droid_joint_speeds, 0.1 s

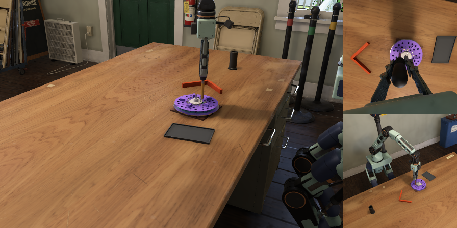R joints -26 37 -3 85 2 58 -2, 538 230 151, 0 0 -100, -43 90 0, 32. Torso joints 306. Base. Camera 110 1312 509, 42 -81 -42, -89 -46 1

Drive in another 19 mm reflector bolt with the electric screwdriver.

[0.00, 0.00, 0.00, 0.00, 0.00, 0.00, 0.00, 1.00, 0.000, 0.000, 0.000, 0.00]
